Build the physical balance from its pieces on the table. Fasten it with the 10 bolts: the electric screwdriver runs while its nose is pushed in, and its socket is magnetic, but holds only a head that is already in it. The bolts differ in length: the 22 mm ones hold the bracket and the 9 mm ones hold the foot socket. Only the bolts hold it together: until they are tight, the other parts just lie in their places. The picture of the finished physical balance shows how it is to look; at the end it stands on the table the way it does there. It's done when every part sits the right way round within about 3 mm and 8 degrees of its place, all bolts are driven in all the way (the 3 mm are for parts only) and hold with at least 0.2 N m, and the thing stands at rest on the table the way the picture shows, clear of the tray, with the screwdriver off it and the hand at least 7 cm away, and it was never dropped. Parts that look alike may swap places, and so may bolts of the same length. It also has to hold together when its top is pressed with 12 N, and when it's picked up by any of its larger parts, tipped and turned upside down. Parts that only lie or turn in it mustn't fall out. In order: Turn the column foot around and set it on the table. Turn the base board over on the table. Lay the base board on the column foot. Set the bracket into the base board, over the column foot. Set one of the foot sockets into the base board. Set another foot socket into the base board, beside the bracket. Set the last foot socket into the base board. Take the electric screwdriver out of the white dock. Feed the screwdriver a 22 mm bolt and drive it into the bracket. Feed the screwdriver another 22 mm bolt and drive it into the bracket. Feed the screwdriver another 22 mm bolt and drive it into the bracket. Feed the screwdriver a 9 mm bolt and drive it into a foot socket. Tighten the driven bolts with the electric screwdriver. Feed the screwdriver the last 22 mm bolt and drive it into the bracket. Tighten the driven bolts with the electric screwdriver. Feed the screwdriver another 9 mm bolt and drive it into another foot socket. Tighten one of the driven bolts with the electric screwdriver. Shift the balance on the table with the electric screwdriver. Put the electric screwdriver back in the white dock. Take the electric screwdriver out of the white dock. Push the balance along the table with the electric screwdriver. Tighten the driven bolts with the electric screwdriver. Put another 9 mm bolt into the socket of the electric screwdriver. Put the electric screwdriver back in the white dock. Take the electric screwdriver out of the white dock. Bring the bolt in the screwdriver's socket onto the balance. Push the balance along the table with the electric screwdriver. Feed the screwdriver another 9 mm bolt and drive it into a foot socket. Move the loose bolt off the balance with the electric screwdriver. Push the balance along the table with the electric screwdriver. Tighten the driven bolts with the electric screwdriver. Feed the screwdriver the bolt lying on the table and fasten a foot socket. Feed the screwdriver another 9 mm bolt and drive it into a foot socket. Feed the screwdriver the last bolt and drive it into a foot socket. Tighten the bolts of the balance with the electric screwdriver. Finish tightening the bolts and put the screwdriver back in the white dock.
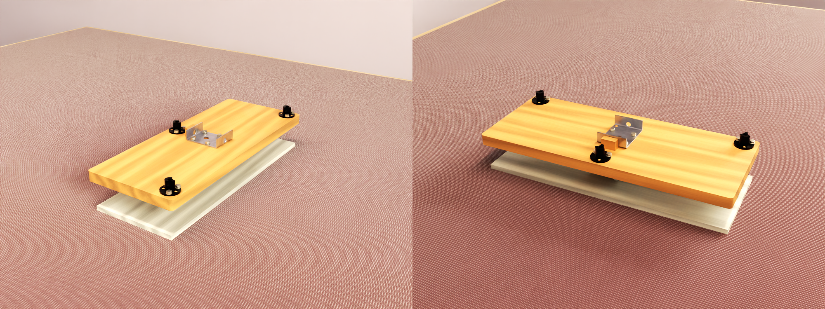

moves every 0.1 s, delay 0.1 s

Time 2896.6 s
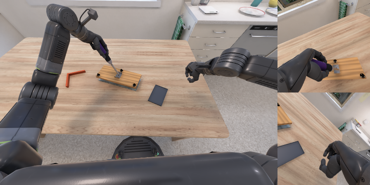C558 R566600337500600499495500600001t517535606i518559607m506543574r490540566l479539560e630544263 L449585370532593481499481402023t514474624i523436624m506435625r490457556l478458551e403579296 E497553

hold
hold
hold
hold
hold
hold
hold
hold
hold
hold
hold
hold
hold
Li499510497
hold
hold
Lm500512495
hold
hold
hold
hold
hold
hold
hold
hold
hold
Lt502476492
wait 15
L499495499500499501500
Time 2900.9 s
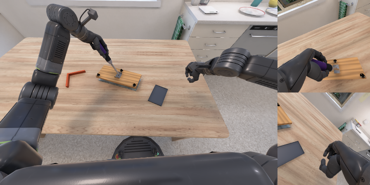C558 R566600337500600499495500600001t517535606i518559607m506543574r490540566l479539560e630544263 L449585370532593481499481402023t515474624i523436624m507435625r490457556l478458551e403579296 E497553

L498492500501499504500
L497487500502498507500
L496484500502496509500
L495479501503495511500
